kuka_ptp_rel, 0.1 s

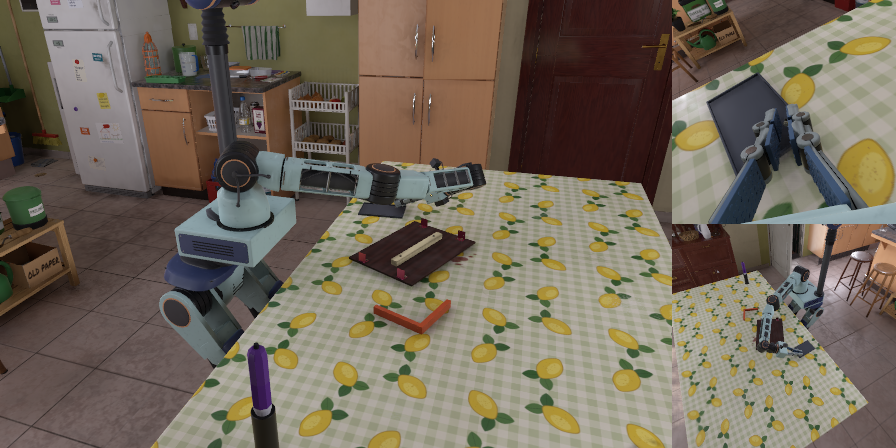R joints -18 100 88 39 143 -96 76, 336 498 31, -82 29 -50, 33 94 0, 10. Torso joints 282. Base. Camera 677 -1083 726, -31 85 -43, 94 33 -3

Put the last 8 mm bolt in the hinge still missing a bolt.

PTP_REL {A1 -0.10, A2 0.16, A3 -0.07, A4 -0.22, A5 -0.05, A6 0.01, A7 -0.20}
